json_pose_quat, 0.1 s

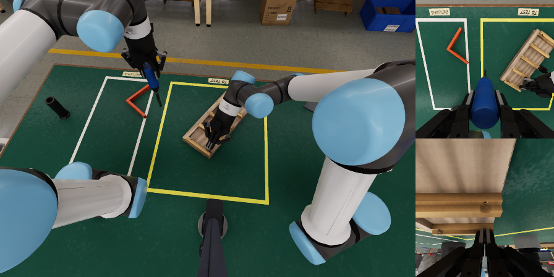R 299 35 53, -57 34 -75, -53 -85 1, 2. L 410 248 310, 1 0 -100, 0 -100 0, 35. Camera -96 7 845, 47 5 -88, 11 -99 0
{"right": {"position": [0.299, 0.035, 0.053], "rotation": [0.094, -0.899, 0.257, 0.341], "gripper": 0.002}, "left": {"position": [0.410, 0.248, 0.310], "rotation": [0.001, -1.000, -0.001, -0.003], "gripper": 0.035}}

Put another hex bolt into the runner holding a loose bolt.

{"right": {"position": [0.299, 0.035, 0.051], "gripper": 0.000}, "left": {"position": [0.410, 0.248, 0.311], "rotation": [0.002, -1.000, -0.001, 0.000], "gripper": 0.020}}
